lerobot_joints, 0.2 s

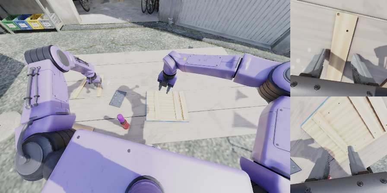R joints 112 16 61 92 92 83 58, 483 -24 957, -6 1 -100, -29 -96 1, 41. L joints 110 32 -8 68 7 -45 2, 509 516 783, -1 0 -100, -32 95 0, 58. Torso joints 767. Base. Camera 116 16 1466, 49 11 -86, 22 -97 0
{"right_j1.pos": 112.1, "right_j2.pos": 16.2, "right_j3.pos": 61.3, "right_j4.pos": 91.5, "right_j5.pos": 91.9, "right_j6.pos": 82.6, "right_j7.pos": 57.8, "right_grip.pos": 44, "left_j1.pos": 109.6, "left_j2.pos": 31.6, "left_j3.pos": -7.9, "left_j4.pos": 68.5, "left_j5.pos": 7.0, "left_j6.pos": -44.7, "left_j7.pos": 1.6, "left_grip.pos": 62, "t1.pos": 766.7, "forward.pos": 0.0, "left.pos": 0.0, "turn_left.pos": 0.0}

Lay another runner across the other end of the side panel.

{"right_j1.pos": 112.1, "right_j2.pos": 16.2, "right_j3.pos": 61.3, "right_j4.pos": 91.5, "right_j5.pos": 91.9, "right_j6.pos": 82.6, "right_j7.pos": 57.7, "right_grip.pos": 44, "left_j1.pos": 107.6, "left_j2.pos": 31.8, "left_j3.pos": -7.0, "left_j4.pos": 67.3, "left_j5.pos": 7.0, "left_j6.pos": -43.8, "left_j7.pos": 1.1, "left_grip.pos": 62, "t1.pos": 766.7, "forward.pos": 0.0, "left.pos": 0.0, "turn_left.pos": 0.0}
